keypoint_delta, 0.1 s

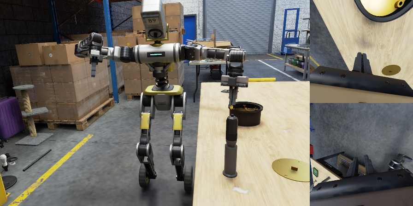R -353 191 1274, -8 91 -42, -33 37 87, 19. L 339 318 1019, -11 98 -16, 82 0 -57, 3. Base. Camera 467, -2 28 96, 100 6 0

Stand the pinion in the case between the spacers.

L507491507521503524521504538 B500500500
